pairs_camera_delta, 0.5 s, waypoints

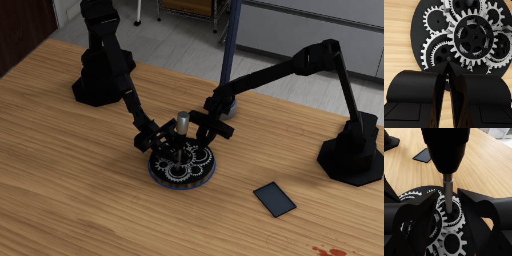R -41 88 1586, 67 74 -6, -60 49 -63, 30. L 30 67 1674, -29 86 43, -88 -41 24, 0. Camera 1231, -1 -73 -68

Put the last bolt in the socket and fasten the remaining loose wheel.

R: position x=-2 y=+0 z=+3 rotation rx=+0.6 ry=+4.0 rz=+3.4 grip=-29 | L: position x=+0 y=+0 z=+0 rotation rx=+0.2 ry=+0.1 rz=+0.1
